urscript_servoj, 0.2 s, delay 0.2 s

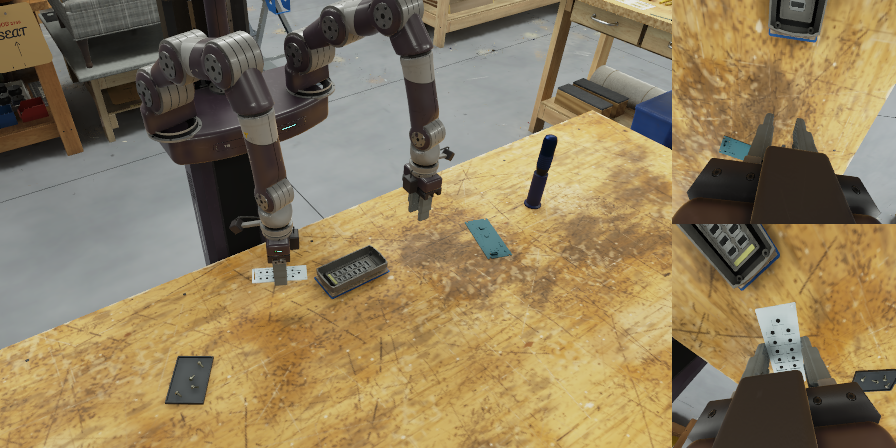R joints -13 49 13 107 -3 11 -48, 416 -108 851, -1 -1 -100, 90 -44 0, 46. L joints 13 51 3 109 1 16 -107, 438 276 878, 1 0 -100, -100 5 -1, 30. Torso joints 764. Base. Camera 1256 -483 1767, -65 41 -65, 53 85 0
servoj([-0.2290, 0.8613, 0.2267, 1.8609, -0.0497, 0.1912, -0.8394]) # right
rq_move(129) # right
servoj([0.2273, 0.8950, 0.0537, 1.9007, 0.0169, 0.2858, -1.8663]) # left
rq_move(174) # left
set_torso([0.764])
set_base([0.000, 0.000, 0.0000])

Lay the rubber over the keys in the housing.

servoj([-0.4547, 0.9608, 0.1751, 1.6838, -0.0061, 0.3205, -0.8123]) # right
rq_move(157) # right
servoj([0.3542, 0.9156, 0.0474, 1.8523, 0.0056, 0.3263, -1.6894]) # left
set_base([0.000, 0.000, 0.0002])
